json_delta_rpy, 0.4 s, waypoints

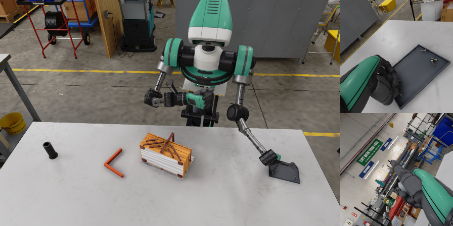R 442 86 429, -62 75 22, 78 61 11, 0, tips 67 95 79, 22 33 70, 5 30 60, -11 28 56, -27 35 67. L 486 453 1, 6 20 -98, 95 -31 0, 0, tips 17 -43 106, 19 -52 107, 7 -45 63, -10 -43 56, -22 -41 51. Base. Camera 1273 101 1053, -70 -19 -69, -26 97 -1

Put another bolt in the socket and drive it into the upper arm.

{"right": {"position": {"x": 0.3, "y": 0.2, "z": 0.5}, "rotation": {"roll": -0.2, "pitch": -0.2, "yaw": 0.0}, "thumb": {"thumb_x": -2.4, "thumb_y": 0.6, "thumb_z": 0.3}, "index": {"index_x": 0.4, "index_y": 2.0, "index_z": -6.2}, "middle": {"middle_x": -0.1, "middle_y": 2.8, "middle_z": -2.1}, "ring": {"ring_x": -0.1, "ring_y": 1.8, "ring_z": -4.5}, "little": {"little_x": -0.1, "little_y": 0.8, "little_z": -3.7}}, "left": {"position": {"x": 3.9, "y": 10.4, "z": -1.4}, "thumb": {"thumb_x": 4.2, "thumb_y": -22.6, "thumb_z": -18.3}, "index": {"index_x": 4.9, "index_y": 20.9, "index_z": -16.3}, "middle": {"middle_x": 0.0, "middle_y": 0.8, "middle_z": 0.6}, "ring": {"ring_x": -0.1, "ring_y": 0.3, "ring_z": -0.1}, "little": {"little_x": 0.7, "little_y": 0.9, "little_z": 0.7}}, "base": {"forward": 0.1, "left": 0.0, "turn_left": 0.0}}
